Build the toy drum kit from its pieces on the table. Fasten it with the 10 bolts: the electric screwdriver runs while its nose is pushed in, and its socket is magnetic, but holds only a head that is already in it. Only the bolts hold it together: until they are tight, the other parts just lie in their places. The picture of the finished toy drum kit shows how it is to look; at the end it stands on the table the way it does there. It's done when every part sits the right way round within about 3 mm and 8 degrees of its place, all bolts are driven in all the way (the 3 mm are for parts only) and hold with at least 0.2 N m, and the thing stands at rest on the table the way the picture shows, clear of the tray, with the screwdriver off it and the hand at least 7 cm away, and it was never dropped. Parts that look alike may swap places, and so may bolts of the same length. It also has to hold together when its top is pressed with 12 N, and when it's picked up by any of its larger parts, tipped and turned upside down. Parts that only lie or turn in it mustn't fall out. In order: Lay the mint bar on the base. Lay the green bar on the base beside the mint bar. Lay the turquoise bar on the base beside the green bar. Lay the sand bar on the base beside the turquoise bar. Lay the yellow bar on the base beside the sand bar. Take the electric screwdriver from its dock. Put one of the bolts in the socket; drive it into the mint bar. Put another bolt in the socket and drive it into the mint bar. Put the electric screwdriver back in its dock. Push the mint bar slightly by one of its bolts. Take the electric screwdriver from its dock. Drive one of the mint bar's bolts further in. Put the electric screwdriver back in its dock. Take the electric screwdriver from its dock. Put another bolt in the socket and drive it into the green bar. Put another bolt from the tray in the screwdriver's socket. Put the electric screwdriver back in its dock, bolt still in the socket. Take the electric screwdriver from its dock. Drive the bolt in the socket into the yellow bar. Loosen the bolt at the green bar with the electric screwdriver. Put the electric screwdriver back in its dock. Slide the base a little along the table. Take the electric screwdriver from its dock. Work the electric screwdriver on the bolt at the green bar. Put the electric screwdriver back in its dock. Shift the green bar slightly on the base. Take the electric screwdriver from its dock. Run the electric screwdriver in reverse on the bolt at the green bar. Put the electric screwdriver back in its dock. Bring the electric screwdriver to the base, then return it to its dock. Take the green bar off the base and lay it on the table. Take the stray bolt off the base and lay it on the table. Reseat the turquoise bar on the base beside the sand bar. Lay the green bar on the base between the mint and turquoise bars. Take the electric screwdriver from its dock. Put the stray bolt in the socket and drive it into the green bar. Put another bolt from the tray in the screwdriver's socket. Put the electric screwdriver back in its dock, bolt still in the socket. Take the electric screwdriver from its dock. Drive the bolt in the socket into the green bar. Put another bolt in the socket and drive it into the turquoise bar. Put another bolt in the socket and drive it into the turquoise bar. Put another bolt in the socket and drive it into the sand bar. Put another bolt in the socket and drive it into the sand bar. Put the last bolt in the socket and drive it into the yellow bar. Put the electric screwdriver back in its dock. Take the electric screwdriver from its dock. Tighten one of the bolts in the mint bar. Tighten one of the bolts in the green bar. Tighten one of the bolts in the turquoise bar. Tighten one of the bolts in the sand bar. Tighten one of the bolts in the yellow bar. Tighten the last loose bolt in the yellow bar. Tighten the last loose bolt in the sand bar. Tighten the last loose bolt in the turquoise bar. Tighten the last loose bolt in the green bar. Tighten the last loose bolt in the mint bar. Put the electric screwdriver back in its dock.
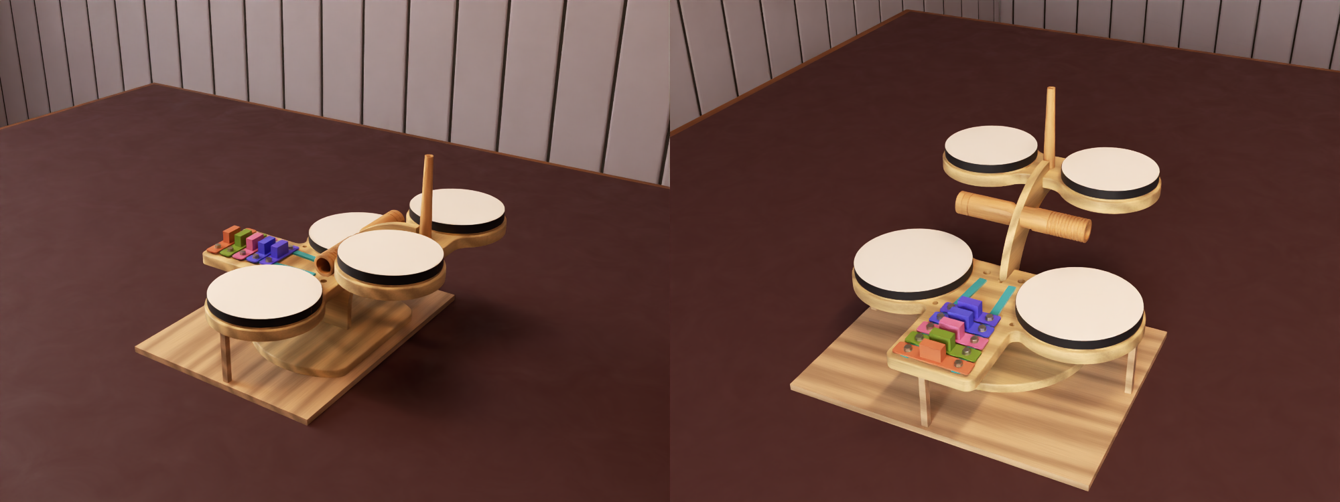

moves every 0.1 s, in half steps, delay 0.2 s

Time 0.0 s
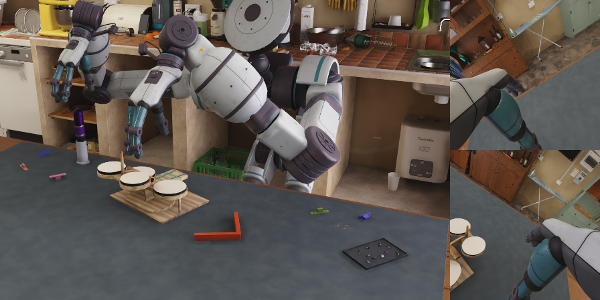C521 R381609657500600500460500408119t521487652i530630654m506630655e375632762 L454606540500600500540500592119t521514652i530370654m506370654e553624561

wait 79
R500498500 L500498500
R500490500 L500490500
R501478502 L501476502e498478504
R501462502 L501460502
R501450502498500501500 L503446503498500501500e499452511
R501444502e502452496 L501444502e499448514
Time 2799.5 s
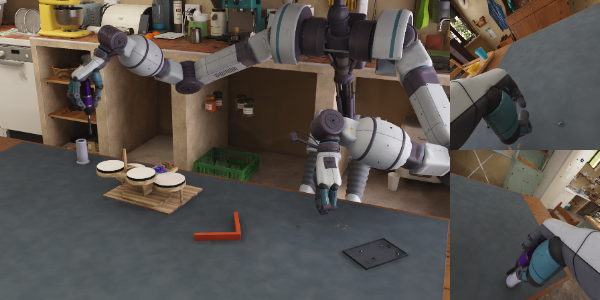C521 R379634707502600496414500449025t524535653i533580654m509581654e459634804 L566680590496600497486502599000t524456634i527428636m509446593e672661627

R584480438501468497500i498488497 L481538519499486498500e472508504
R588480436501468497500 L491524508499492498500
R590478437502468499500
R593480438502468499500t500524492 L501502502
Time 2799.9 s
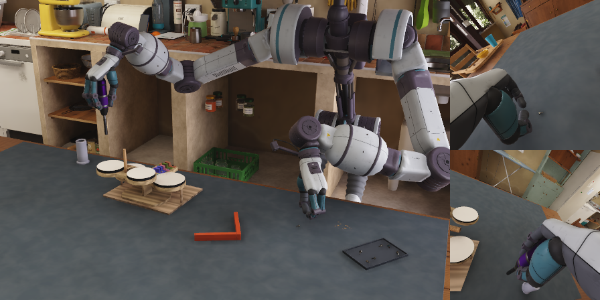C521 R396630694503600497428500431025t524535653i533580655m509581654e457632802 L560688596497600496471503596000t524456634i527428636m509446593e665664629

R595484436499466498500
R596488435499466498500i499489497m500488495
R594494435500468500500
R592496436500468500500t501523493e485490465
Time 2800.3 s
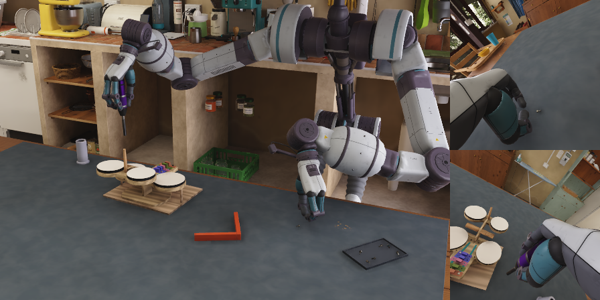C521 R418626679503600500448501414025t523535653i533580655m509581654e453627799 L560689596498600496470503595000t524456634i527428636m509446593e664664630

R591496439499466498500
R591496441499466498500
R589496442500468500500
R581498445500472500500e492514441
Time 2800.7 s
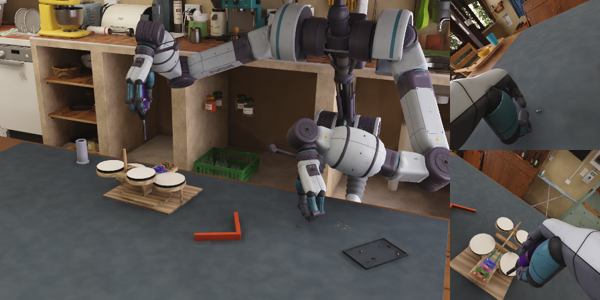C521 R435626668502600501467502406025t523535653i534580655m509581654e450625791 L560689596498600496470503595000t524456634i527428636m509446593e664664630

R569500452499476498500i498490497
R553502465499482498500
R531498478499490498500t501522493
R517498489499494498500
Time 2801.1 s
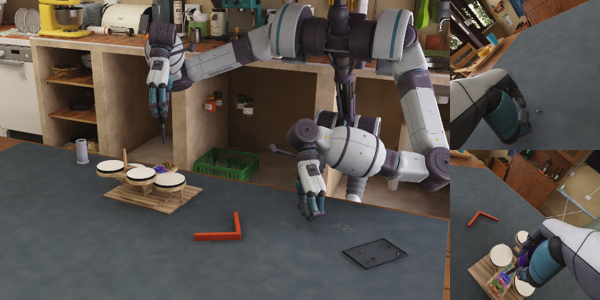C521 R452626657501600502487503401025t523535653i534580655m509581654e449628780 L560689596498600496470503595000t524456634i527428636m509446593e664664630

R507498496
Rt501523493
hold
hold
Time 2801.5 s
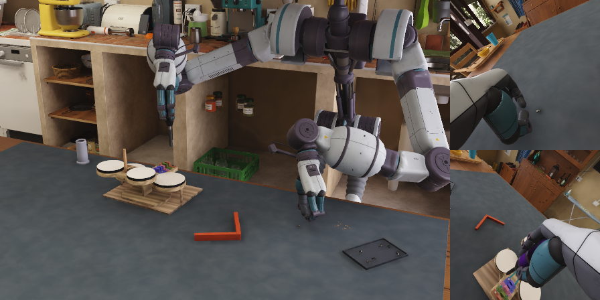C521 R454626656502600502489502401025t523535653i534580654m509581654e449628778 L560688596498600496470503595000t524456634i527428636m509446593e664664630

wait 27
Rm499487495
hold
hold
hold
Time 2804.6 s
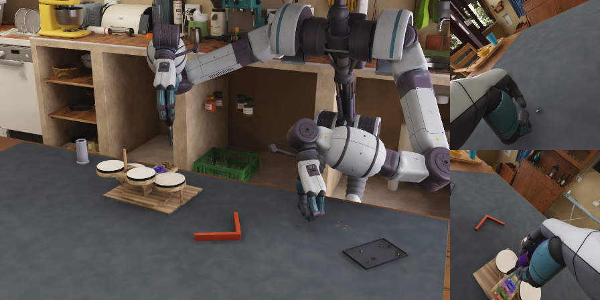C521 R454626656502600502489502401025t523535653i534580655m509581654e449628778 L560689596498600496470503595000t524456634i527428636m509446593e664664630

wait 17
Ri498489497
hold
hold
hold
hold
hold
hold
hold
hold
hold
hold
L497502499
L492506498500502500500
L485512495500506500500e497496495
L478516495500510500500
L477520493500510500500
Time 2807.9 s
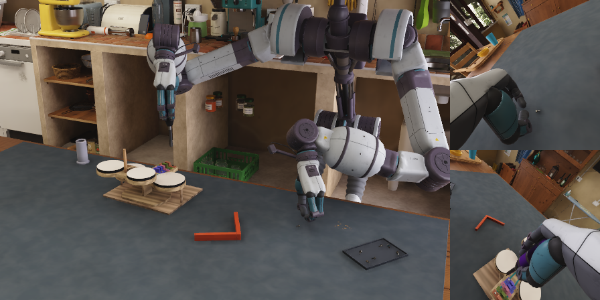C521 R454626656502600502489502401025t523535653i534580655m509581654e449628778 L559689596498600496471503596000t524456634i527428636m509446593e664664629

Rt500523493 L475520494501508502500
L482518494499506503500
L492516495
Ri498490497 L499514498
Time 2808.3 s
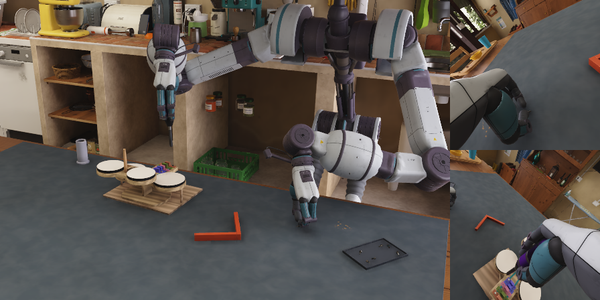C521 R454626656502600502489502401025t523535653i534580655m509581654e449628778 L554694594497600497477502597000t524456634i527428636m509446593e662664629

L501510502500500500500
L502508503
L501504502
hold
